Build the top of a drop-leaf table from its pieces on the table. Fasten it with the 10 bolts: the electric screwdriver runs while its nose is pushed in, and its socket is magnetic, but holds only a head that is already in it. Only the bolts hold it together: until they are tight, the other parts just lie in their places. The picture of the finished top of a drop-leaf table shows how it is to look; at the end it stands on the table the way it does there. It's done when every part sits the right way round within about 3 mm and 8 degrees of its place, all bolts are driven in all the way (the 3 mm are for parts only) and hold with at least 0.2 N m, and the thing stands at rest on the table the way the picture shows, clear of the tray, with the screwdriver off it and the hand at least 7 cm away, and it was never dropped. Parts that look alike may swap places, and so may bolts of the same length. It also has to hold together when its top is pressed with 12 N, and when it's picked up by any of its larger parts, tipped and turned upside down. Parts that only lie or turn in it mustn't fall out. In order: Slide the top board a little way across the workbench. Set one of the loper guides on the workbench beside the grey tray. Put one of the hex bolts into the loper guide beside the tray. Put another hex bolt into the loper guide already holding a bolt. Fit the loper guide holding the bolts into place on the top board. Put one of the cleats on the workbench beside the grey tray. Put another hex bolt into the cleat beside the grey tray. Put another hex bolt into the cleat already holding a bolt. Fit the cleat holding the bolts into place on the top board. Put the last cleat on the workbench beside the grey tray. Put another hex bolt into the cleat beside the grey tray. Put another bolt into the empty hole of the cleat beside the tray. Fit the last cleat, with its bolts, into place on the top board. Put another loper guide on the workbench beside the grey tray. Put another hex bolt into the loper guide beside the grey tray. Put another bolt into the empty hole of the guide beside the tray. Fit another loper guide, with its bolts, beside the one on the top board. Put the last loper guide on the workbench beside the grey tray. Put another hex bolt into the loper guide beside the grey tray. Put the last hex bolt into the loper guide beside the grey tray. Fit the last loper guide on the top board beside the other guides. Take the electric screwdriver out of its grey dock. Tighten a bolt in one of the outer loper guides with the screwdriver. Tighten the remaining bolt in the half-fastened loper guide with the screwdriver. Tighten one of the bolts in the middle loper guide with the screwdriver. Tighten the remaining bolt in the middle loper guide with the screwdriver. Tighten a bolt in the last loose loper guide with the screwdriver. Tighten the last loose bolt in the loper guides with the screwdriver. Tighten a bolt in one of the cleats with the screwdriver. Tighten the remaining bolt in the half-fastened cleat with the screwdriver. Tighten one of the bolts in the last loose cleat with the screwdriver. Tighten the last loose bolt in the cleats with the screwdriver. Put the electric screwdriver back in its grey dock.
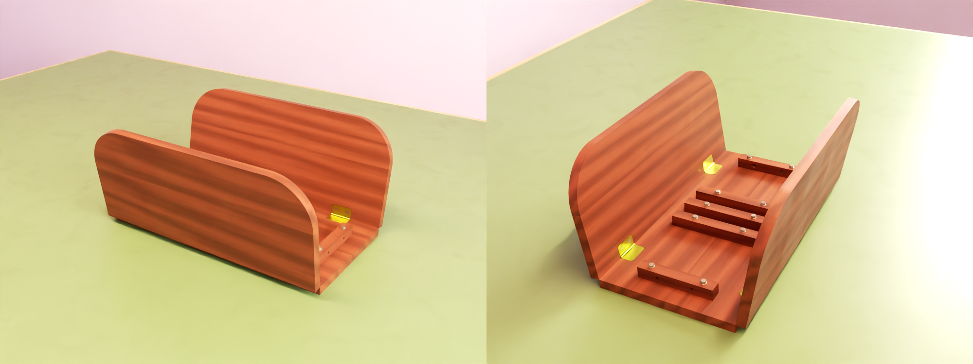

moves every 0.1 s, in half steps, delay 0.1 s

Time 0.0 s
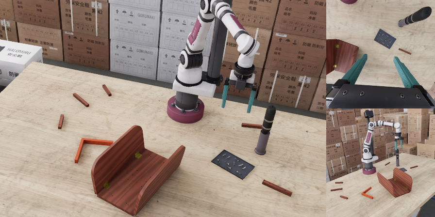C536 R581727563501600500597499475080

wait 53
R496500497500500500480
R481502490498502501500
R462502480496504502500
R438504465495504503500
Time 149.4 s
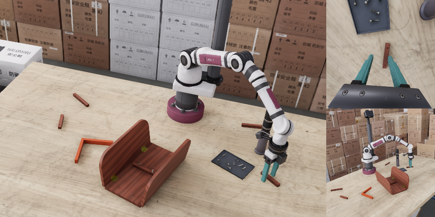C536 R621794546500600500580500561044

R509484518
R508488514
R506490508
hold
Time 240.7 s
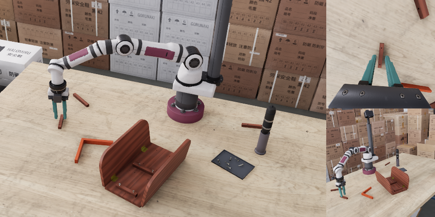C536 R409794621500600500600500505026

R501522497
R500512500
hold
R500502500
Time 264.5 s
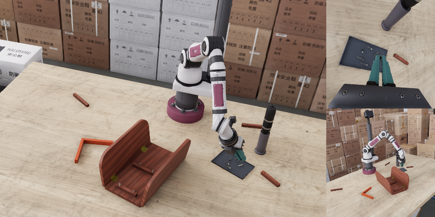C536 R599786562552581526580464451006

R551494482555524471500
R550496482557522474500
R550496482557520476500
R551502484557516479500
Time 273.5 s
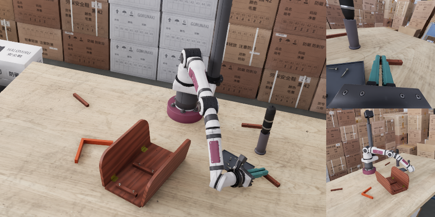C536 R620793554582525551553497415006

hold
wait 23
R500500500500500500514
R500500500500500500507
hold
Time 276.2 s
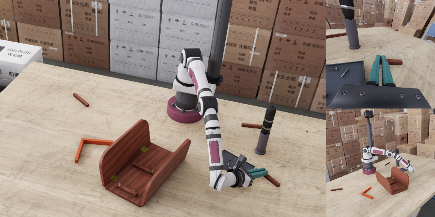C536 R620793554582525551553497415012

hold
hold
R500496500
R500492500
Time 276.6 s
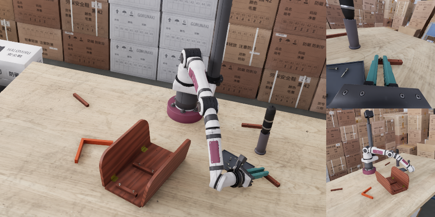C536 R620793554582525551553497415013

R499482503501500502500
R499474503500500504500
R493474504493500517500
R482480509485500535500
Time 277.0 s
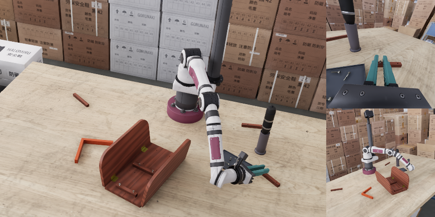C536 R620789554582527550553498415013

R475486513481502549500
R471492513478502557500
R469498514477502558500
R469500514475504559500
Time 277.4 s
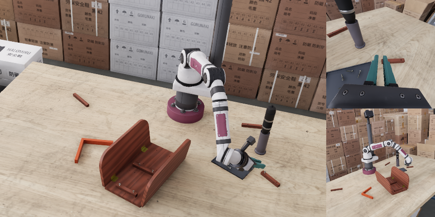C536 R615787557568560542551504414013

R469502514477504558500
R471502513477506558500
R471504513476506556500
R471504513475506554500
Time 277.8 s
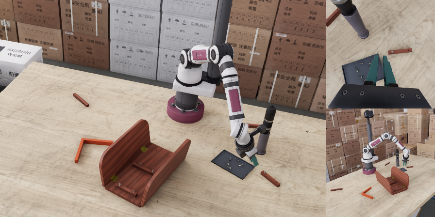C536 R608788560539588527544508411013

R473504512476506552500
R474504511476506549500
R479506511477506546500
R479506511476506545500
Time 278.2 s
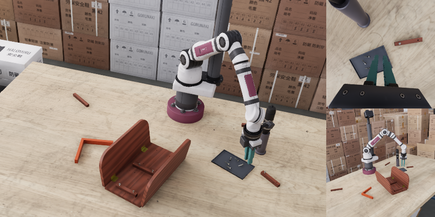C536 R602789562507599510538506408013

R480506509477506537500
R483504507480504531500
R489502506487504523500
R493500504492502515500
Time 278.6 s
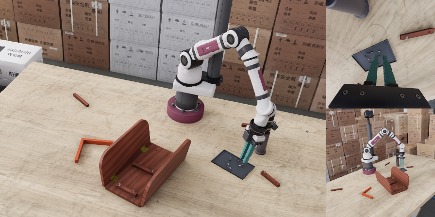C536 R598789564482598495533501406013

hold
R498502501499500503500
R500502500
hold
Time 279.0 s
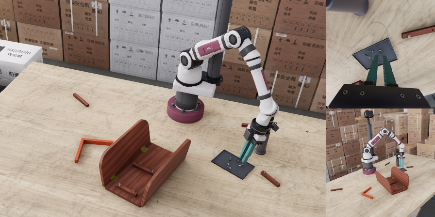C536 R597790564477597493532500405013

hold
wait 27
R501510502498498501500
R504520503
R504528503500496500500
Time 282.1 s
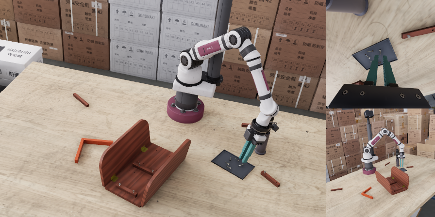C536 R597790564477597492533500405013

R503528501
R501522502
R500516500
R500512500
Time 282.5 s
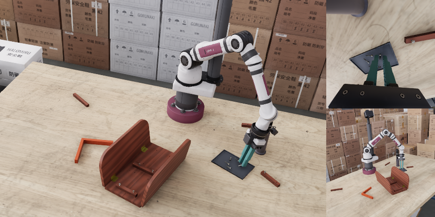C536 R598796565477597492534500406013

R500510500
R500506500
hold
R500504500500500500487
hold
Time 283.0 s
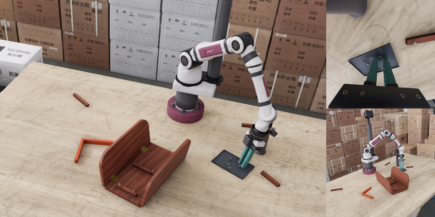C536 R598797565477597492534500406013

hold
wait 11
R498502501
R498498501
R500492500502500499500
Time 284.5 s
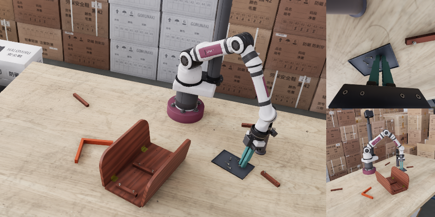C536 R598797565477597492534500406006

R504480495502500492500
R511472492505500484500
R521470484509500470500
R531474477514500458500
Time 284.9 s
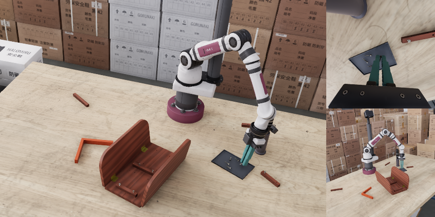C536 R600793564485599494534500406006

R535476472516500453500
R535480472515502451500
R535482472514502449500
R537484471514502449500
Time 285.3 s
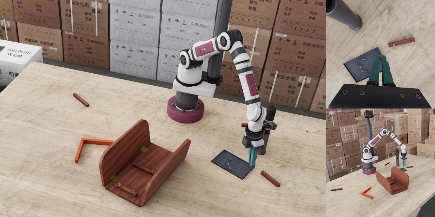C536 R607789558518598505533499406006

R539486472516502449500
R541486471515500444500
R542486468516500441500
R544488467517502439500
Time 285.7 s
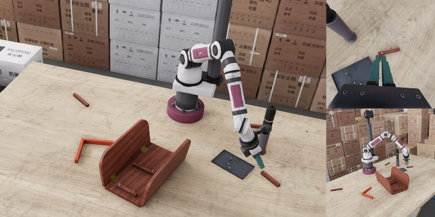C536 R615786552552584515533497405006

R546490466519502438500
R543492466518502440500
R541500467517502443500
R537506471516502449500
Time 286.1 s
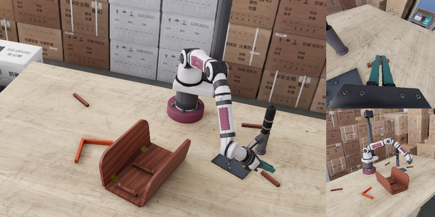C536 R624784546580554525531497405006

R525514482511502465500
R511520492506502481500
R504518498
R501512502
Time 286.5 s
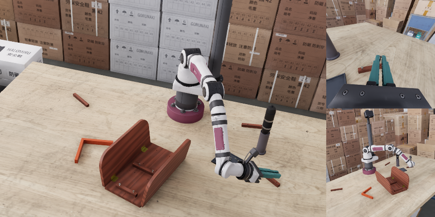C536 R629787542590534527530497405006

hold
hold
R500500500
hold
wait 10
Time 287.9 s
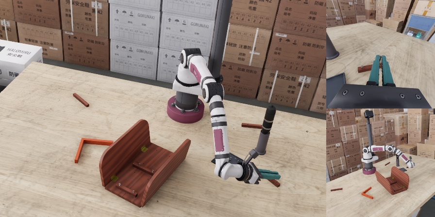C536 R629788542590533527530497405006

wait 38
R500502500
R501508497
R501512497498502501500
R499512498497502499500
R499510498
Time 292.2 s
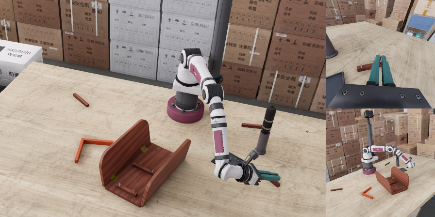C536 R629789542590534526529496404006

R499510498
R500508500
R500506500
R499504498
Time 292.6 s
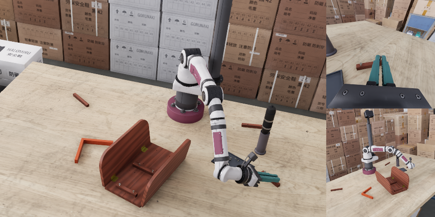C536 R629791542591533526529496404006

hold
R502502499
hold
hold
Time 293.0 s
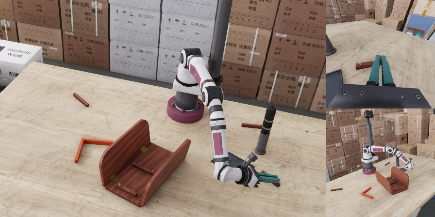C536 R629792542591533526529496404006

R501500502
hold
R501500502
hold
R498502501
hold
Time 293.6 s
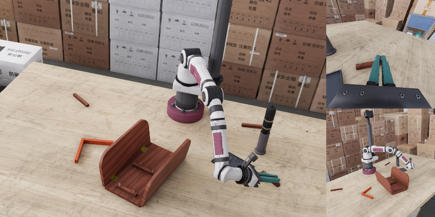C536 R629792542591533526529496404006

R497502499
hold
R499502498
R502504499
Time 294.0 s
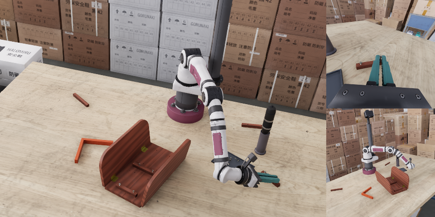C536 R629792542591533526529496404006

R500508500
hold
R500500500
hold
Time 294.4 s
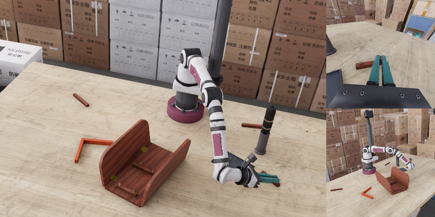C536 R629792542591532526529496404006

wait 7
R500502500
R501504502
hold
R500504500499498503500
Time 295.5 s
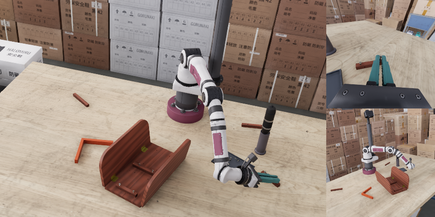C536 R629792542591533526529496404006

hold
hold
R502504499
R501504502
hold
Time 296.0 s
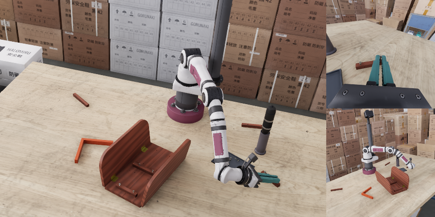C536 R629792542590534527530496405006

R500504504500500500500
R498504505
R497504504
R496504502
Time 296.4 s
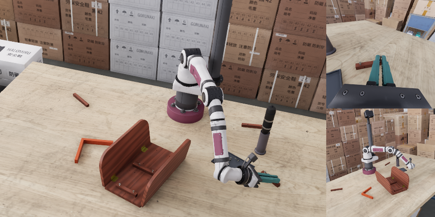C536 R629792542591533526529495405006

hold
R497504499
R500504500
hold
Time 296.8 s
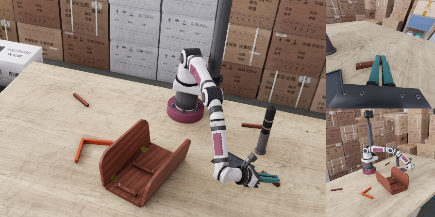C536 R629792542591533526530495405006

hold
hold
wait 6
R500502500
R500504500
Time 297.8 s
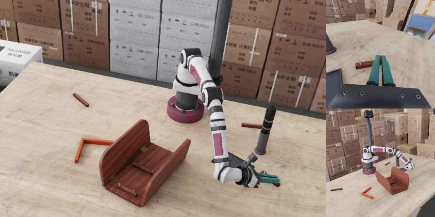C536 R629792542590534527530496405006

R500504500
hold
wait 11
R500500500500500500514
R500500500500500500507
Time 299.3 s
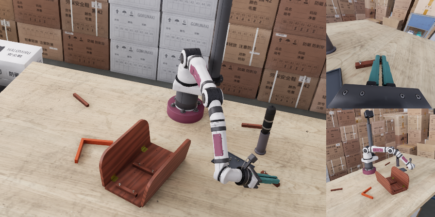C536 R629793542590534527530496405006

hold
hold
hold
hold
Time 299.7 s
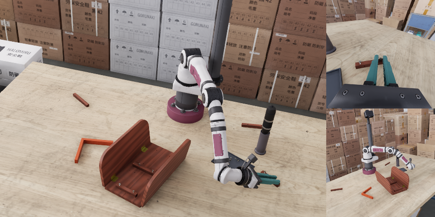C536 R629793542590534527530496405013

hold
R500496500
R500490500
R500480500498500501500
R501474502490496503500
